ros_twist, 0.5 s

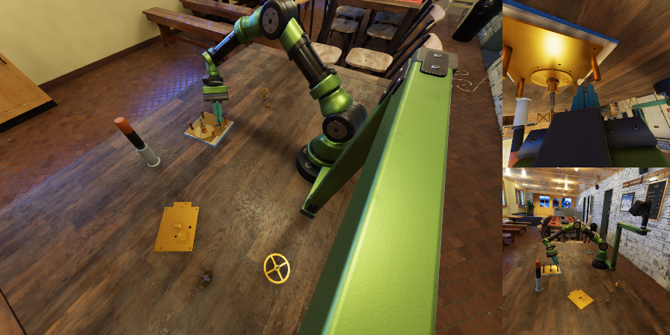R 433 52 63, -41 50 -76, -78 -63 0, 6. Camera 19 441 534, 30 -46 -83, -84 -55 0

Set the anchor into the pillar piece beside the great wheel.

twist: {linear: {x: 0.001, y: -0.003, z: -0.009}, angular: {x: -0.01, y: 0.03, z: 0.02}}
gripper: {position: 0.000}
